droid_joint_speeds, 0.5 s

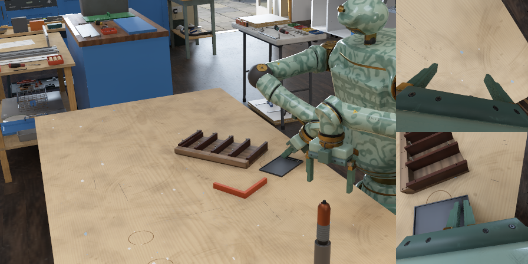R joints 101 3 -119 120 126 -139 56, 370 -117 784, 34 -58 -74, -87 -50 0, 10. L joints 97 67 -78 114 130 -118 -63, 471 329 902, 0 0 -100, -50 86 0, 110. Torso joints 216. Base. Camera 1199 1435 1598, -28 -88 -38, -94 32 -6

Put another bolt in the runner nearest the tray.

[-0.03, 0.00, 0.00, -0.04, -0.03, 0.00, -0.03, 0.91, 0.00, 0.00, 0.00, 0.00, 0.00, 0.00, 0.00, 0.00, 0.000, 0.000, 0.000, 0.000]
